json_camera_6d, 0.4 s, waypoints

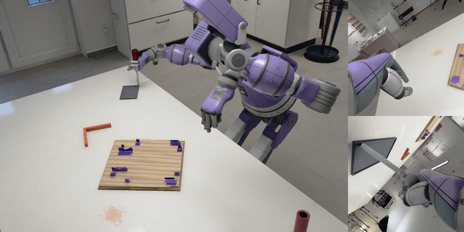R -269 -284 1993, -100 5 2, 2 66 -75, 0, tips 35 64 102, 21 41 64, 6 40 64, -10 38 58. L 121 34 1153, 6 84 55, 68 -43 59, 5, tips 15 -32 124, 15 -62 125, 7 -44 74, -10 -41 66. Base. Camera 983, -6 -84 -55
{"right": {"position": [-0.269, -0.284, 1.993], "rotation": [0.049, 0.748, 0.662, 0.022, 0.662, -0.749], "gripper": 0.000, "thumb": [0.035, 0.064, 0.102], "index": [0.021, 0.041, 0.064], "middle": [0.006, 0.040, 0.064], "ring": [-0.010, 0.038, 0.058]}, "left": {"position": [0.121, 0.034, 1.153], "rotation": [-0.733, -0.336, 0.591, 0.677, -0.433, 0.594], "gripper": 0.005, "thumb": [0.015, -0.032, 0.124], "index": [0.015, -0.062, 0.125], "middle": [0.007, -0.044, 0.074], "ring": [-0.010, -0.041, 0.066]}, "base": [0.000, 0.000, 0.000]}

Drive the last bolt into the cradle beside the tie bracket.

{"right": {"position": [-0.298, -0.281, 1.994], "rotation": [0.057, 0.749, 0.660, -0.003, 0.662, -0.750], "gripper": 0.000, "thumb": [0.034, 0.064, 0.102], "index": [0.021, 0.048, 0.058], "middle": [0.006, 0.047, 0.060], "ring": [-0.010, 0.039, 0.056]}, "left": {"position": [0.121, 0.034, 1.153], "rotation": [-0.734, -0.336, 0.591, 0.677, -0.433, 0.594], "gripper": 0.005, "thumb": [0.015, -0.032, 0.124], "index": [0.015, -0.062, 0.125], "middle": [0.007, -0.044, 0.074], "ring": [-0.010, -0.041, 0.066]}, "base": [0.000, 0.000, 0.000]}
